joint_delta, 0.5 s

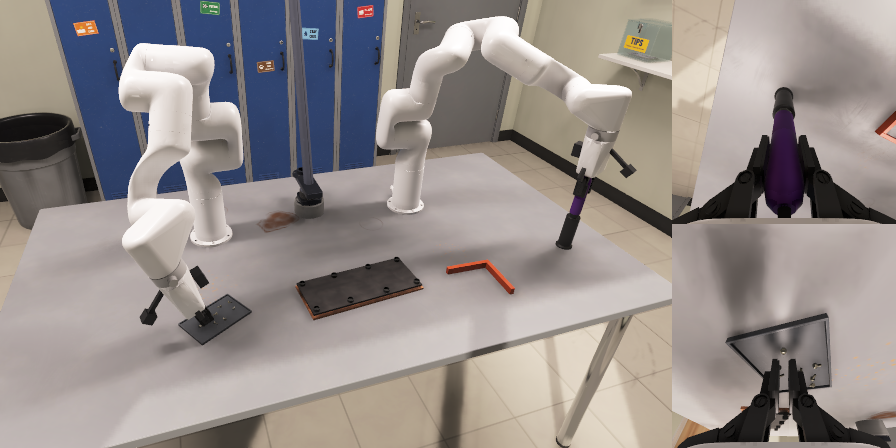R joints 1 13 -16 135 30 46 -142, 449 -387 41, -8 33 -94, -97 -22 0, 9. L joints 9 18 -60 108 18 64 -33, 421 697 206, 0 0 -100, 42 -91 0, 30. Camera 1318 -363 816, -80 28 -54, 32 95 2

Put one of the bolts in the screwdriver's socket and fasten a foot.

R499510503499507493494501 L500500500501500499500470
